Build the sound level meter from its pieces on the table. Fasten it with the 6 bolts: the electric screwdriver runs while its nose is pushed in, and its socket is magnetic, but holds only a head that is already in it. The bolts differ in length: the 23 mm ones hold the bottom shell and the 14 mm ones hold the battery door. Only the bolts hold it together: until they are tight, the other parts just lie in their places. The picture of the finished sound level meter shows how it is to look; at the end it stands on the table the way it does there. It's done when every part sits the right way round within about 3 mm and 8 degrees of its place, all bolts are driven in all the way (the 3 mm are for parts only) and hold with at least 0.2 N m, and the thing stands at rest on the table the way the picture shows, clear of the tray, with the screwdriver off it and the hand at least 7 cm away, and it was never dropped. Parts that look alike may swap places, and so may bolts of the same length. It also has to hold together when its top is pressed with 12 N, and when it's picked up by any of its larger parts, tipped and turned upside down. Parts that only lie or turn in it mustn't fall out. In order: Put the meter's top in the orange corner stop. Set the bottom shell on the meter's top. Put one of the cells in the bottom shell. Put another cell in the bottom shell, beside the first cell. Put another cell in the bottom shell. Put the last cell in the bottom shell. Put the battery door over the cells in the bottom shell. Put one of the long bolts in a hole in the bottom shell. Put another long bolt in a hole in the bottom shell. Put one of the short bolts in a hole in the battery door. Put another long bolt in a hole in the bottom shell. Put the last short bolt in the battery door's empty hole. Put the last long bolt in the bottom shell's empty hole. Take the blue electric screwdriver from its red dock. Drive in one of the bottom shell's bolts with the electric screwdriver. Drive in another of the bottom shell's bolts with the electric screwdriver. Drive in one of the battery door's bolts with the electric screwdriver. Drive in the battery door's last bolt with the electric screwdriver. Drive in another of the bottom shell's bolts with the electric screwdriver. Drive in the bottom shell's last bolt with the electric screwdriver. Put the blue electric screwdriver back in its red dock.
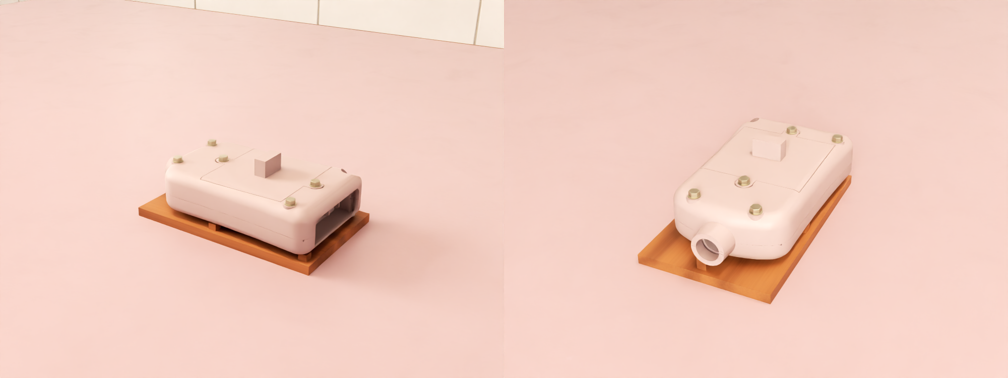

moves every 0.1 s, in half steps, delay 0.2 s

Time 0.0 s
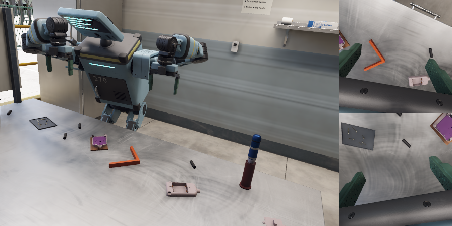C520 R374570545500600500595500470110e319544590 L499577530500600500595500470110e542535593

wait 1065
L500500498498500500500
L503504486494500501500
L508508471485498501500
L516512446473498502500
L521518425460496504500
L527522406450496503500
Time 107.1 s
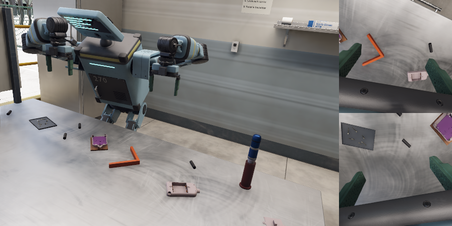C520 R374570545500600500595500470110e319544590 L501578523499599489596497471110e543538593

L529522394444496502500
L528522389442496504500
L525520395441498506500
L513514405443504506500
L498510418444510504500
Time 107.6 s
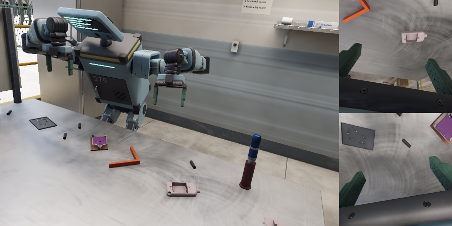C520 R374570545500600500595500470110e318544590 L509585493496579439597488478110e548556593

L477504436446520503500
L462502451448530503497e493614503
L453498461448534503500
L449500470451536501500
L439502487454540502500
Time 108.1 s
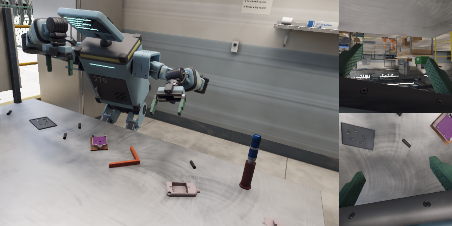C520 R374570545500600500595500470110e319545590 L502586479478546414591479465107e547583593

L432510502463544502497
L435514518473540502507
L439516528482536500500
L437520533484536499500e481552504
L425524543484544499500e451610498
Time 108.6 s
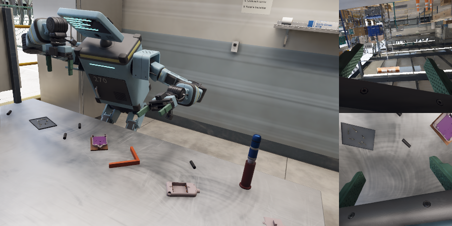C520 R374570545500600500595500470110e319544590 L485588481446518418575466443104e546591595

L410530556484552499497
L407532562482554496507
L410532566485554495500
L414536573487556493500
L423542579490554490500
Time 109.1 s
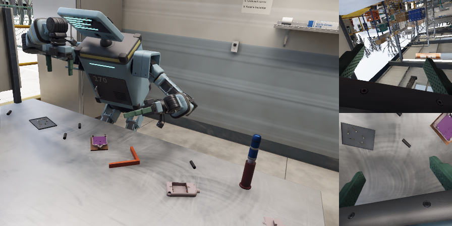C520 R374570545500600500595500470110e319544590 L462596495415510448543454422101e533615594

L431548581493554484500
L437552584496554481496e490498481
L440552585498552481500
L445552582498552479497
L449550573495550474500
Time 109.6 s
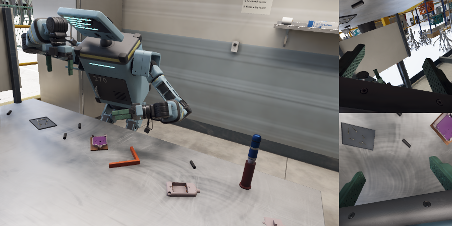C520 R374570545500600500595500470110e319544590 L443609518402521494494447415097e527619589

L456546562492546470500
L464540552491544465500
L475536542489542459497
L480534535485538456507
L482532527483536455500
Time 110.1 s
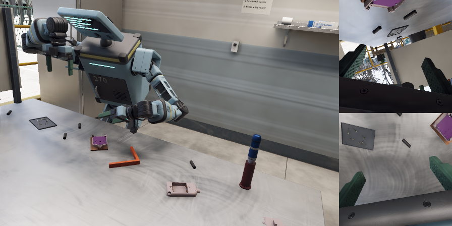C520 R374570545500600500595500470110e319544590 L431622535422553534440453435092e520615577

L485526511482530453500
L489520495476522452500
L493514478469516454500
L494508462465510455500e461452446
L496502452463506455500e469430444
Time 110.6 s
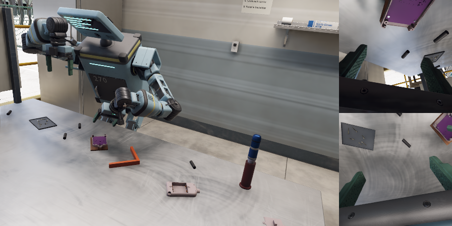C520 R374570545500600500595500470110e319544590 L428628535462587531412475461092e508608562

L497502450463504455500e470422448
L498508454465504462500e469438463
L500516463472504469500
L499526475480502479500
L499532485488502487500
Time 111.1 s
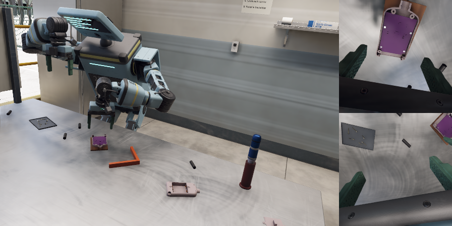C520 R374570545500600500595500470110e319544590 L427630523494600505405496468092e500593550

L499528494
L500520498
L500510500
hold
hold
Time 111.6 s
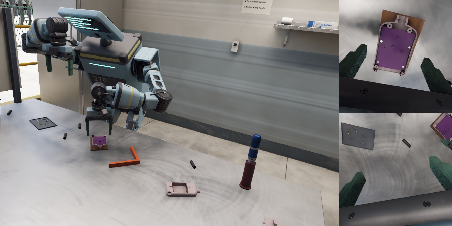C520 R374570545500600500595500470110e318544590 L427636521500600500405500469092e498594550

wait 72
L500500500500500500497
L500506502
L500514502500500500494
L501524504
L501534504
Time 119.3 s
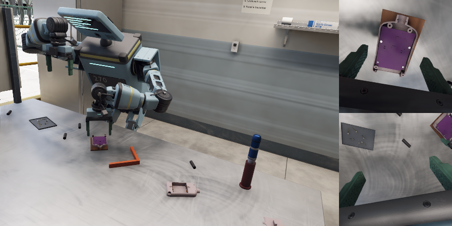C520 R374570545500600500595500470110e318544590 L427638522500600500405500469084e498595551

L499536504
L500532502
L500522500
L500514500
hold
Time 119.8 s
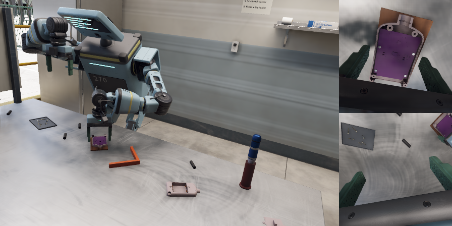C520 R374570545500600500595500470110e318544590 L427645522500600500405500469084e498598552

hold
L500500500500500500460
L500500500500500500460
L500500500500500500460
L500500500500500500490
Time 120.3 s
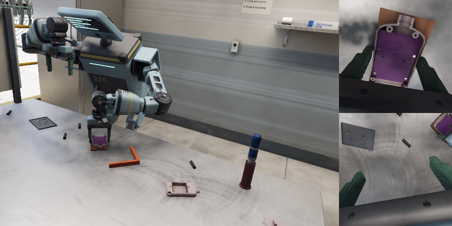C520 R374570545500600500595500470110e318544590 L427646523500600500405500469071e498599552

L500500500500500500490
L500500500500500500490
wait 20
L500494500
L500484500
L500466498
L503452495
L514446485500498500500
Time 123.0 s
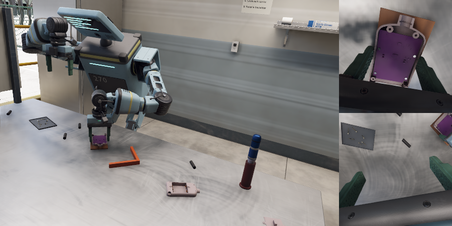C520 R374570545500600500595500470110e318544590 L427643522500600500405500469071e498598552

L524448473500494500500
L540460456500492500500
L553476444500490500500
L562496442500490500500
L561516448500492500500
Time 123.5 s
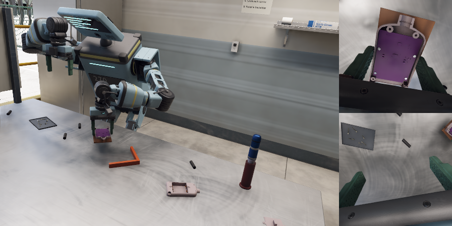C520 R374570545500600500595500470110e318544590 L436631513500600500407500464071e501591551

L552526458500494500500
L543530473500496500500
L528524484
L516516493
L507508497
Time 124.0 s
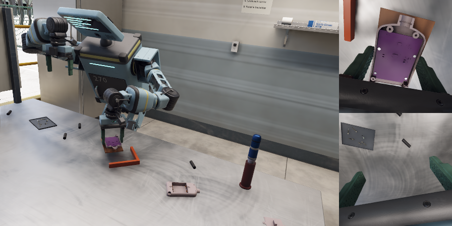C520 R374570545500600500595500470110e318544590 L449637503500600501409500459071e507592553

hold
L500500500
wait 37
L504502499
L507506495
L514510493
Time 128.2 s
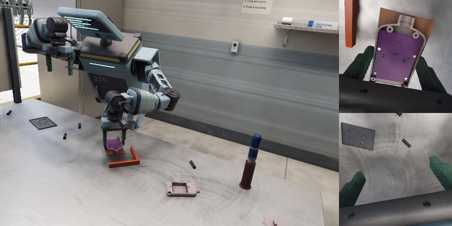C520 R374570545500600500595500470110e318544590 L450638503500600501409500459071e507592554

L520512492
L525514489e515496505
L527516489
L525516489
L521518490
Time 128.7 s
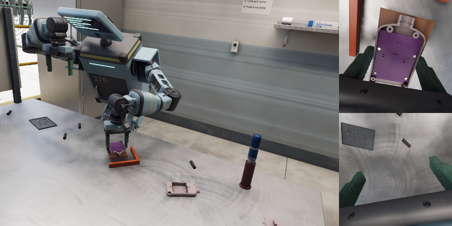C520 R374570545500600500595500470110e319544590 L455642500500600501409500459071e510592555

L516516493
L511512496
L504508499
L502506500
L500502500
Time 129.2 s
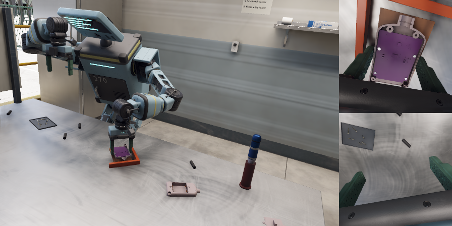C520 R374570545500600500595500470110e319544590 L459646499500600501409500459071e511593556

L500500500500500500514
L500500500500500500504
hold
hold
hold
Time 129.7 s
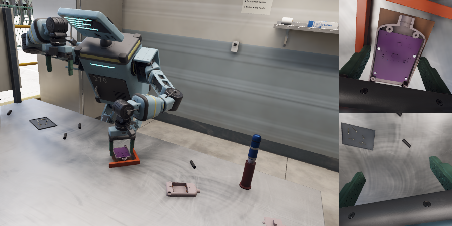C520 R374570545500600500595500470110e319544590 L459646499500600501409500459075e511593556

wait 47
L500498500
L500494500
L500484500
L500474500
L500460500
L500448500
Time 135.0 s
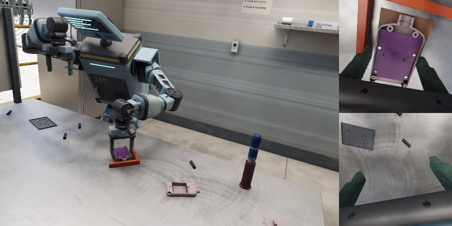C520 R374570545500600500595500470110e319544590 L459644499500600500409500459075e511592555

L500440500
L500440500
L500448500
L500464500
L500478500
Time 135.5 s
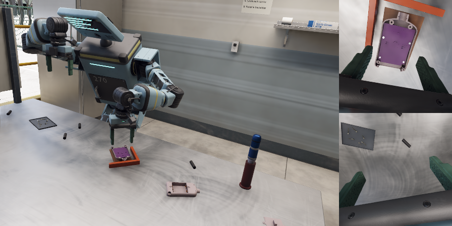C520 R374570545500600500595500470110e319544590 L459628499500600500409500459075e512587554

hold
hold
hold
hold
hold
hold
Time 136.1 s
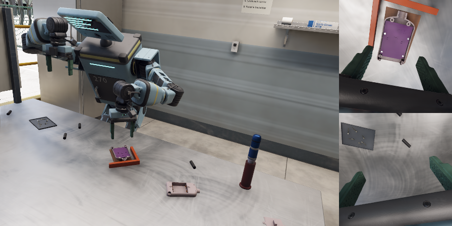C520 R374570545500600500595500470110e319544590 L459625499500600501409500459075e511586554

B500503500
B501508500
L502500500 B502513500
B503518500
B503523500
B504526500
B504529500
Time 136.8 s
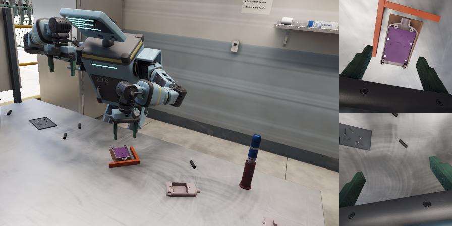C520 R381570541500600500595500470110e326544587 L466625496500600501409500459075e518586550

B505532500
B505535500
B505536500
B505537500
B505536500
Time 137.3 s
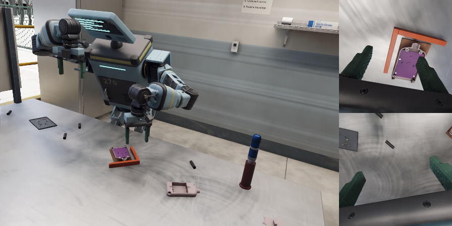C520 R397570533500600500595500470110e342544579 L482625488500600501409500459075e535586542

B505535500
B505534500
B505532500
B504529500
B503525500
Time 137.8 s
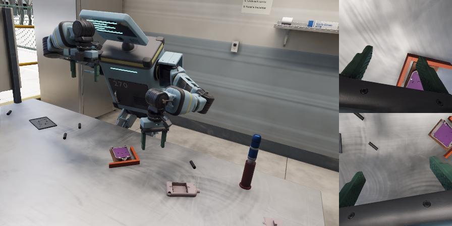C520 R415570525500600500595500470110e359544570 L500625479500600501409500459075e552586534

B503520500
B503516500
B502511500
B501506500
hold
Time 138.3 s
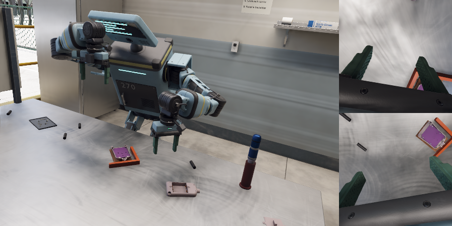C520 R424570521500600500595500470110e369544566 L509625475500600501409500459075e561586529

hold
hold
hold
hold
hold
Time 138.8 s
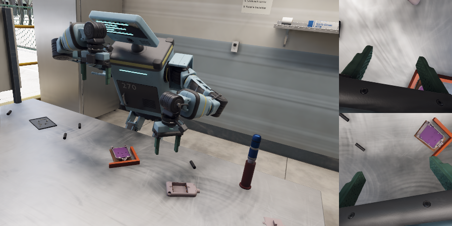C520 R424570520500600500595500470110e369544565 L509625474500600501409500459075e562586529

hold
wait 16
L501500496500496500500
L505500489500490500505
L509500475500480502500
L514500462498468502500
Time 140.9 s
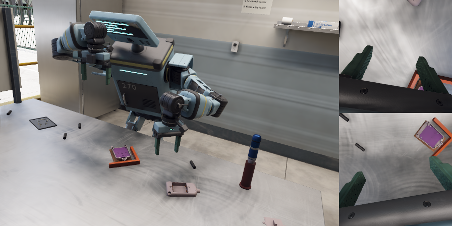C520 R424570520500600500595500470110e369544565 L510625473500600501411500455080e561585529

L518500453498456502500
L524502446498448502507
L531504443498444502500
L534504448500444502505
L537504453500444500500
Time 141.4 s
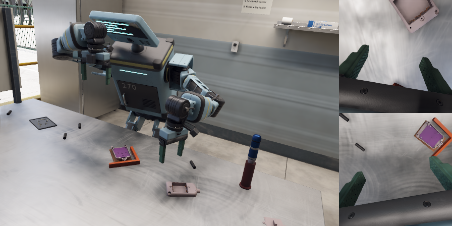C520 R424570520500600500595500470110e369544565 L517626459498600499440498420092e556585526

L540506458500444498503
L545508463500444498500
L546512469500444498500
L542518474500450498500
L537524481500458498500
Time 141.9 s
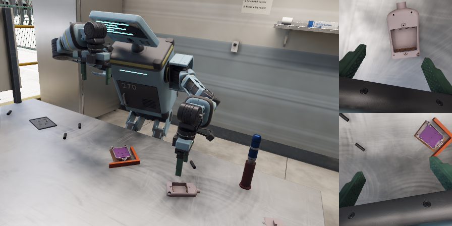C520 R424570520500600500595500470110e369544565 L527628449499600499484499401095e550583523

L527530488500470498500
L518536494500482500504
L507532497500492500500
L502522500
L500512500500500500497
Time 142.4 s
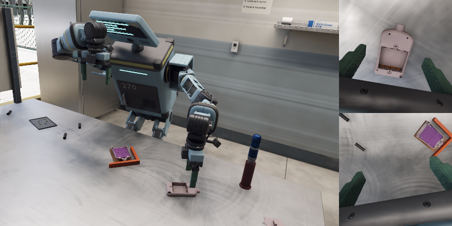C520 R424570520500600500595500470110e369544565 L534636446500600500509500400099e548584522

hold
hold
hold
L500500500
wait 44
L500504500
L498512500
L498524500
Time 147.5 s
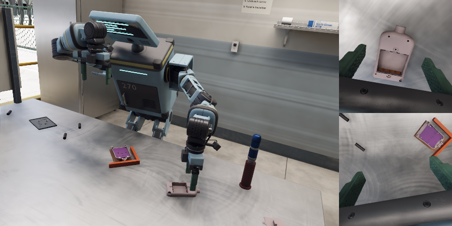C520 R424570520500600500595500470110e369544565 L534637446500600500509500400096e547585522

L498534500
L498538500
L498534500
L498524498
L500516500
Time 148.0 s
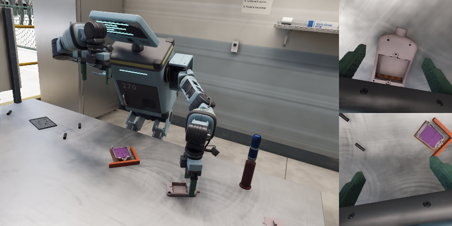C520 R424570520500600500595500470110e369544565 L533646446500600500509500400096e545588523

L502508500
hold
hold
L500500500500502500460
L500500500500502500460
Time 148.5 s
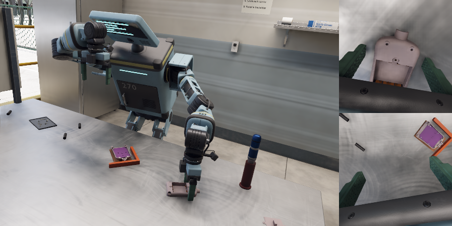C520 R424570520500600500595500470110e369544565 L533648446500600500509500400096e545589523

L500500500500500500460
L500500500500498500460
L500500500500500500490
L500500500500500500490
L500500500500500500490
